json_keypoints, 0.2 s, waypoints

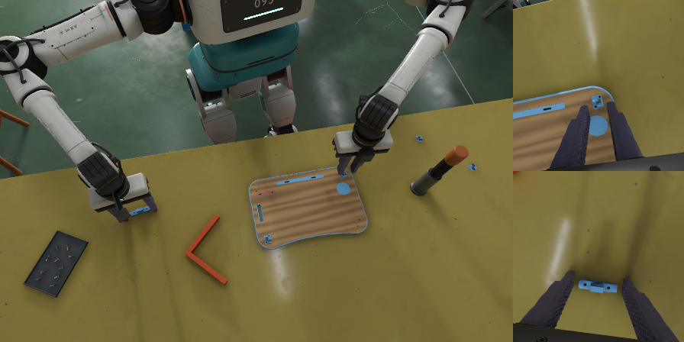R 372 -461 14, 0 0 -100, -5 -100 0, 70. L 488 117 56, 0 0 -100, 27 96 0, 27. Base. Camera 764 -274 871, -40 17 -90, 38 92 0
{"right": {"points": [371.9, -461.5, 134.0, 374.5, -416.4, 14.0, 369.7, -506.5, 14.0]}, "left": {"points": [488.3, 117.4, 176.2, 494.6, 139.8, 56.2, 482.0, 95.0, 56.2]}, "base": [0.0, 0.0, 0.000]}

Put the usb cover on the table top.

{"right": {"points": [372.1, -462.2, 130.0, 374.8, -420.9, 10.3, 369.4, -502.0, 9.8]}, "left": {"points": [488.4, 117.7, 176.3, 494.6, 140.0, 56.3, 482.0, 95.2, 56.3]}, "base": [-0.4, -0.1, -0.001]}
